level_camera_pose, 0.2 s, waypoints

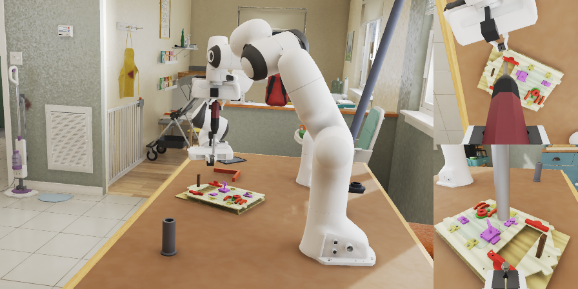R -1 474 1827, 12 22 -97, -99 2 -12, 2. L 5 233 1788, 0 100 0, 99 0 -16, 34. Camera 590, 1 22 98, 100 -4 0
R500619707512522403401502488002 L501558697500600500599500484034

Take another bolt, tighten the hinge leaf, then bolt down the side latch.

R498617708516513402401501484000 L499556702500600500599500484000
